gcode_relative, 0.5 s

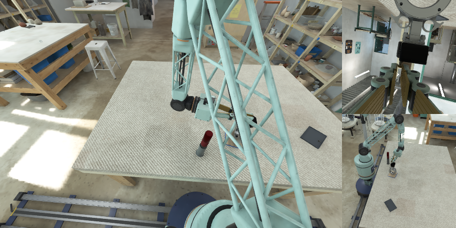R 483 -58 233, -12 -99 0, 99 -12 -1, 8. Base. Head 12 50. Camera 55 226 686, 63 13 -77, 21 -98 0

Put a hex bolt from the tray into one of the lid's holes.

G91 G1 X-0.3 Y0.8 Z-3.8 A0.0 B0.0 C0.0 S6.9
